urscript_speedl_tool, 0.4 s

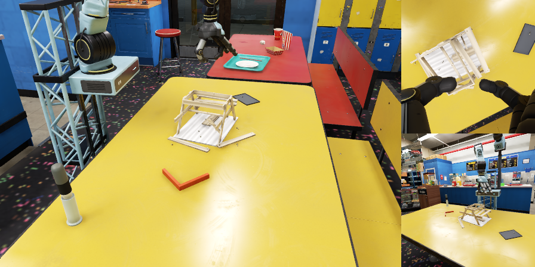R 46 415 1433, 3 100 1, 79 -3 61, 39, tips 0 -33 158, 30 125 157, 0 30 160, -30 124 157. Base. Camera 729, 0 49 87, 100 1 0

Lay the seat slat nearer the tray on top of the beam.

speedl(in_tool([0.068, 0.044, -0.003, 0.00, 0.00, 0.00]), a=5)
rq_move(189)
set_thumb([0.000, 0.000, 0.000])
set_index([0.000, 0.000, 0.000])
set_middle([0.000, 0.000, 0.000])
set_ring([0.000, 0.000, 0.000])
set_base([0.000, 0.000, 0.000])
